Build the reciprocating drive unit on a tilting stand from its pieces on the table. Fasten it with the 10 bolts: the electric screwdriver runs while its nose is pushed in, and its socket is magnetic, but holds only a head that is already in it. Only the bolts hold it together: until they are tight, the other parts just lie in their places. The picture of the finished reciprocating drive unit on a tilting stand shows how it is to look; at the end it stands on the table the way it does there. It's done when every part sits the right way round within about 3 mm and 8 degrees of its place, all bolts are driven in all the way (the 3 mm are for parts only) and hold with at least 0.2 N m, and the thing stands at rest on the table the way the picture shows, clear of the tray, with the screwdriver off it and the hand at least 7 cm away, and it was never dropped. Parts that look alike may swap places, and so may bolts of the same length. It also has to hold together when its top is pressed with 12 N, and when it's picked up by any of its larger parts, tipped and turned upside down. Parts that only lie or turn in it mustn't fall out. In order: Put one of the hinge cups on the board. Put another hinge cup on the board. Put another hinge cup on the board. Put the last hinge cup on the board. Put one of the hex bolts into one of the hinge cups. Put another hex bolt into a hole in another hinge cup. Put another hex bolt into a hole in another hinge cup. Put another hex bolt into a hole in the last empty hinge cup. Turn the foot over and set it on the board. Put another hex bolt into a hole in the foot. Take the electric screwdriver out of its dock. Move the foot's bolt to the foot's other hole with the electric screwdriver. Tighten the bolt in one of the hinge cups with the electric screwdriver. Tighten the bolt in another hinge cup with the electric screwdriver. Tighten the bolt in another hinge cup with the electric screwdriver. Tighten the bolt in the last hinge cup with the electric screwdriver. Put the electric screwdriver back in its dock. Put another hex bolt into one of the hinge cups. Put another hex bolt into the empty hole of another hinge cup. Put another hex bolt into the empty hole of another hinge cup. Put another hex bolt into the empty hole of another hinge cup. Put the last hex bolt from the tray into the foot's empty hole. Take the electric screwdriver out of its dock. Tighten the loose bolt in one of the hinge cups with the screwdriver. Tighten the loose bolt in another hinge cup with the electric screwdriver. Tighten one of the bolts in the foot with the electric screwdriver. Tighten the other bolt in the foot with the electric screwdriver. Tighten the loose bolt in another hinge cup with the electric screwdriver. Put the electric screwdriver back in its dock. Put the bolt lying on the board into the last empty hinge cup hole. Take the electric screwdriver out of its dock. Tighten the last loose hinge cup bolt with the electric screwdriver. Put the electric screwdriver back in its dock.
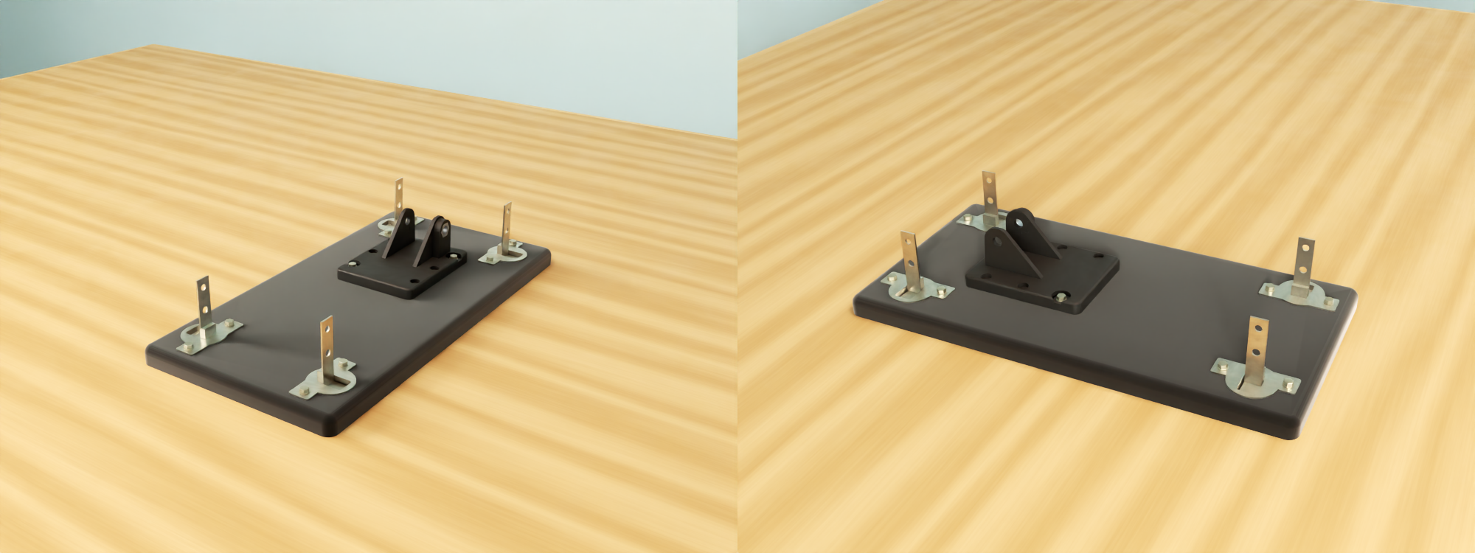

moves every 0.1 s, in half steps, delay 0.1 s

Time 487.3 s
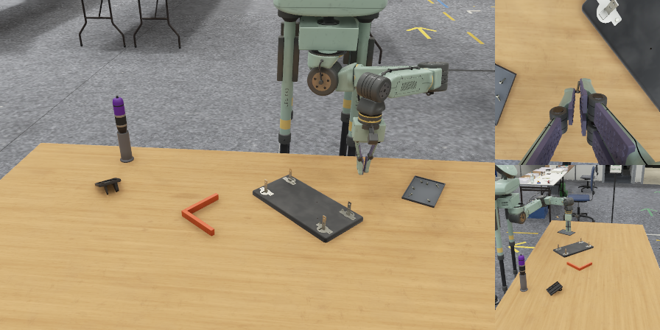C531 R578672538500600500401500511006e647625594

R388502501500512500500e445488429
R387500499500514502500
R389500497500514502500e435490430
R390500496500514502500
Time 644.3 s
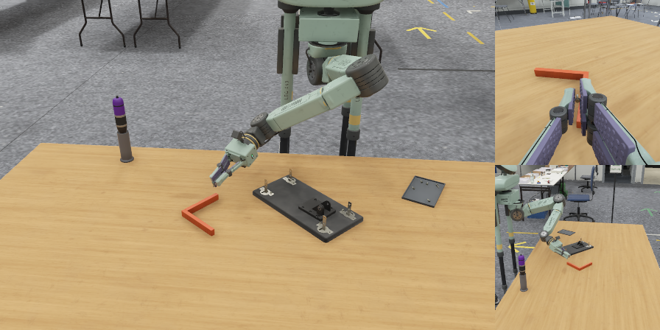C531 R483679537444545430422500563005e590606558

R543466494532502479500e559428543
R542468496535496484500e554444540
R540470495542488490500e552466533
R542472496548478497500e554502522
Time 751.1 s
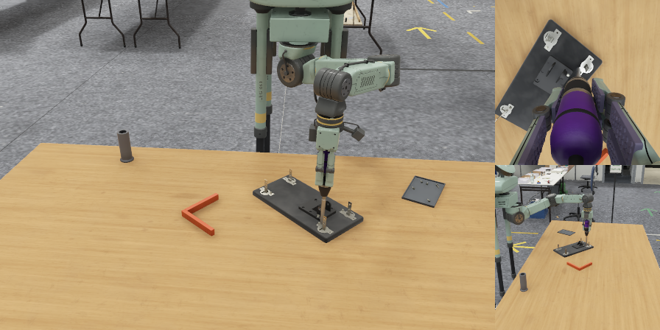C531 R551656500501600500475500403035e602611573

hold
hold
hold
hold
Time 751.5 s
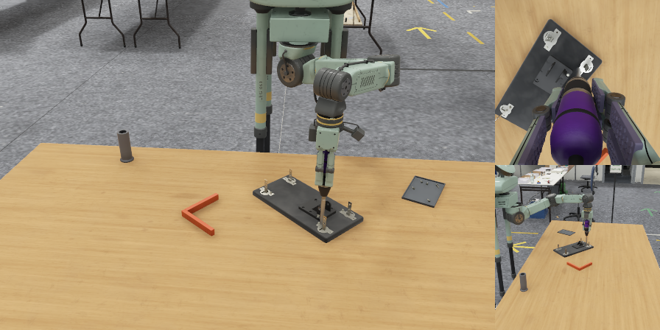C531 R551656500501600500475500403035e602611573

hold
hold
hold
hold
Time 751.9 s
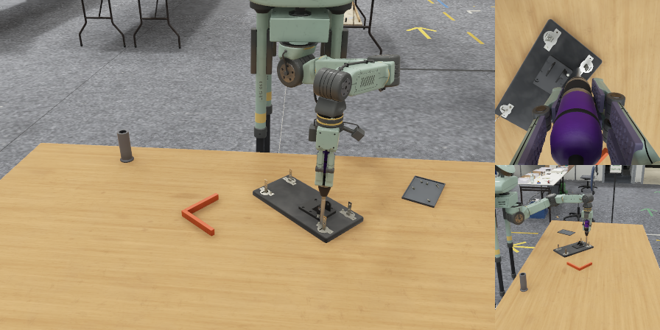C531 R551656500501600500475500403035e602611573

hold
hold
hold
hold
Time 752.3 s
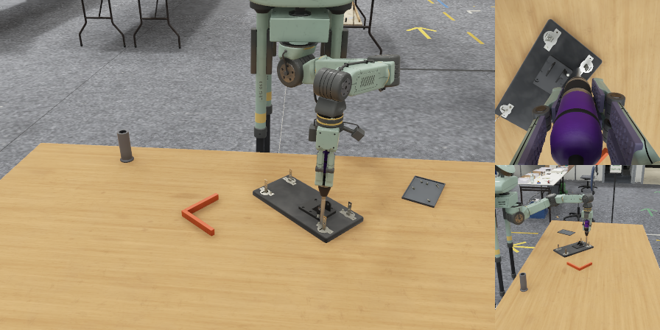C531 R551656500501600500475500403035e602611573

hold
R502498500
R502494500
R502488500
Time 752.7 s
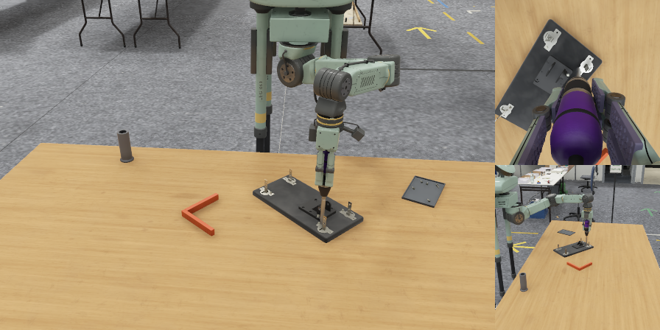C531 R552656500501600500475500403035e602611573

R496478499e494484501
R488472499
R483474496
R483482494
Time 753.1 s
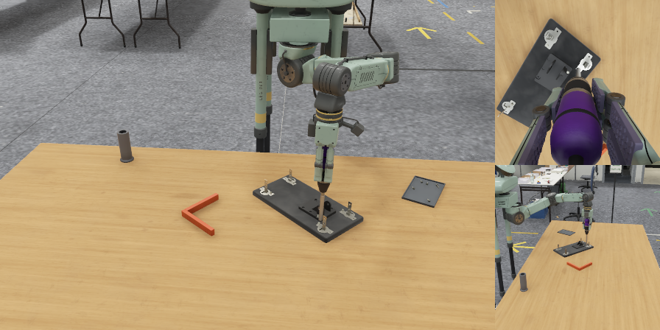C531 R550651500500600500475500403035e600608572

R489492495
hold
hold
hold
hold
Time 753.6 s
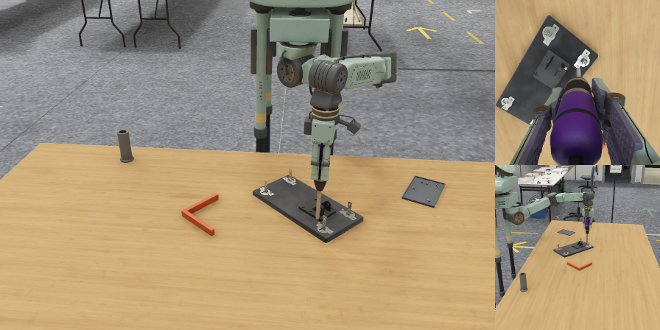C531 R548651499500600500475500403035e599608571

R500498500
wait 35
R500498500
R504502501
R508506500
R508508500
R506506501
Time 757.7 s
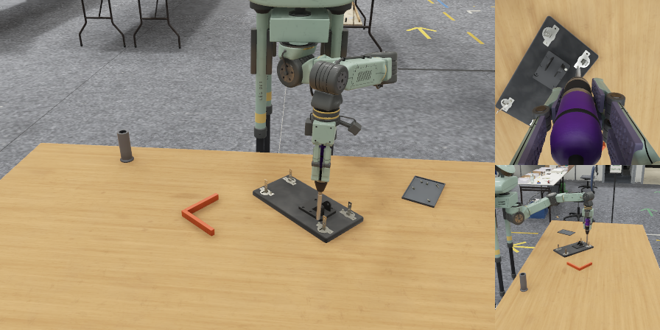C531 R549652499500600500475500403035e599609572

R502506500
R502504500
R500504502
R500504502
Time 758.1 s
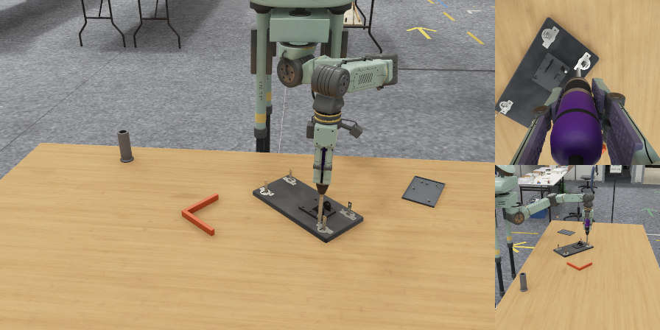C531 R550653499500600500475500403035e600610572

hold
hold
hold
hold
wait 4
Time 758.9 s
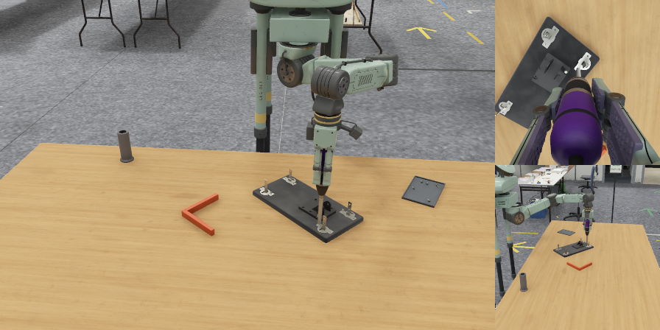C531 R550654499500600500475500403035e600610572

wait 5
R500500500
R500502500
R500504502
R500504500
R500506500
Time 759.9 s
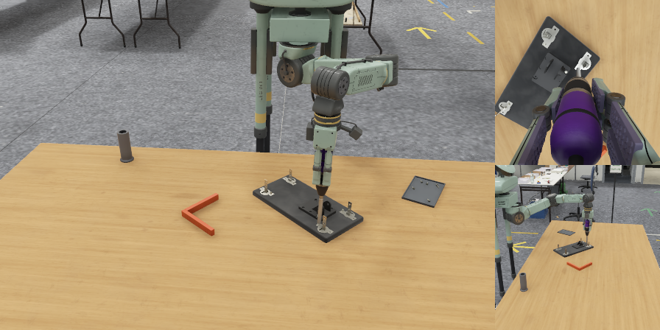C531 R550655499500600500475500403035e600610572

R500508498
R500510500
R500510500
hold
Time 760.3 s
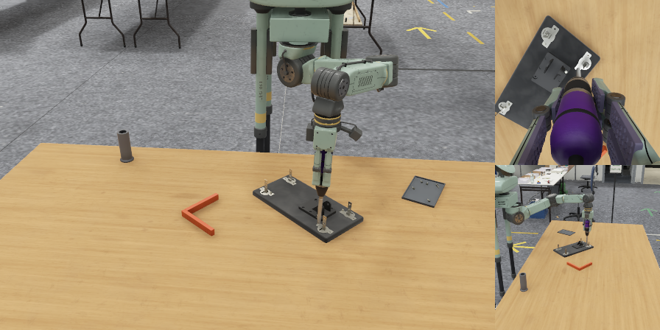C531 R549655499500600500475500403035e600611572

hold
hold
hold
hold
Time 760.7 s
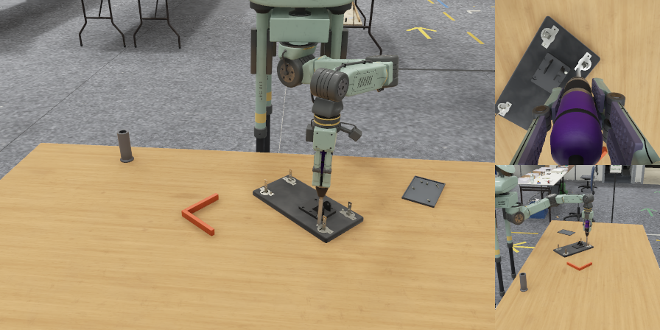C531 R550656499501600500475500403035e600611572

R500504500
R500500498
R500498500e498494501
hold
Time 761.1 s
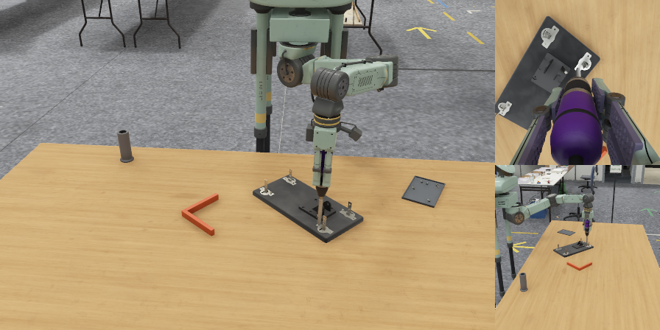C531 R550655499501600500475500403035e600610572

hold
R500500500
hold
hold
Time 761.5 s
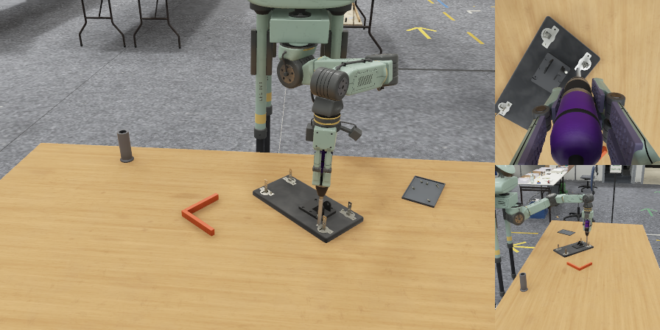C531 R550655499501600500475500403035e600610572

hold
hold
hold
hold
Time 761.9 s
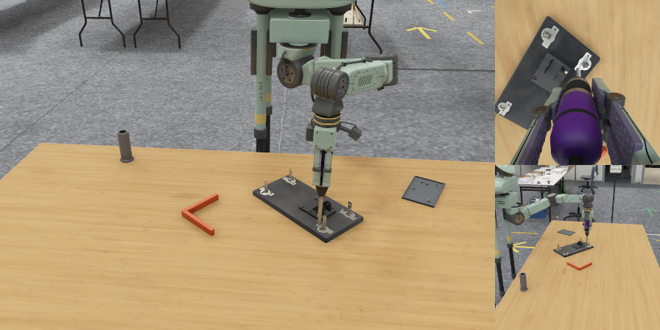C531 R550655499501600500475500403035e600610572

hold
hold
hold
hold
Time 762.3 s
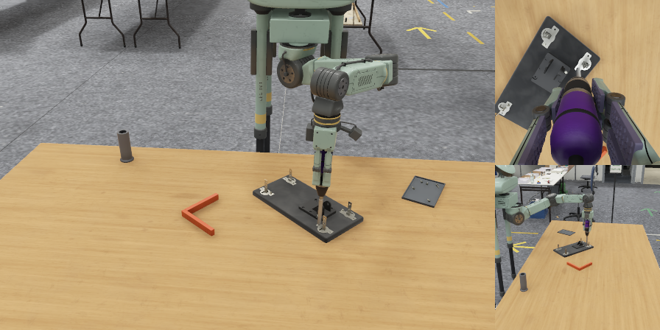C531 R550655499501600500475500403035e600610572

hold
hold
hold
hold
